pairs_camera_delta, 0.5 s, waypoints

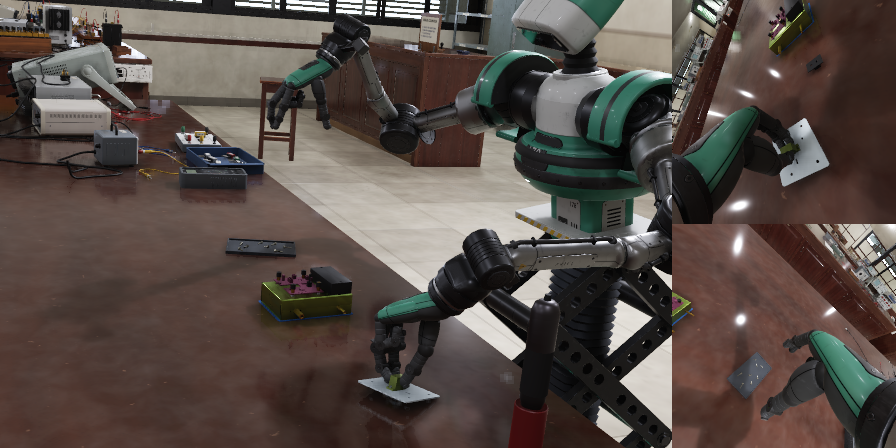R -74 -210 1771, -8 96 26, -93 2 -37, 96, tips 16 -12 123, 23 104 125, 6 103 126, -10 40 66, -21 39 60. L 88 212 1199, -21 97 10, 75 22 -62, 7, tips 15 -34 124, 23 -56 126, 6 -56 125, -10 -43 56, -22 -42 51. Base. Camera 540, 8 -96 -26

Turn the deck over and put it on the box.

R: position x=-9 y=+4 z=-14 rotation rx=-3.8 ry=-1.8 rz=+2.8 thumb thumb_x=+0 thumb_y=+0 thumb_z=+0 index index_x=+0 index_y=+2 index_z=+0 middle middle_x=+0 middle_y=+3 middle_z=+0 ring ring_x=+0 ring_y=+0 ring_z=+0 little little_x=+0 little_y=+0 little_z=+0 | L: position x=+1 y=-12 z=-3 rotation rx=+0.1 ry=-0.8 rz=+0.0 grip=-7 thumb thumb_x=+1 thumb_y=-16 thumb_z=-6 index index_x=-1 index_y=+9 index_z=-4 middle middle_x=-1 middle_y=+7 middle_z=-3 ring ring_x=+0 ring_y=+0 ring_z=+0 little little_x=+0 little_y=+0 little_z=+0 | base forward=+0 left=-1 turn_left=+0.0
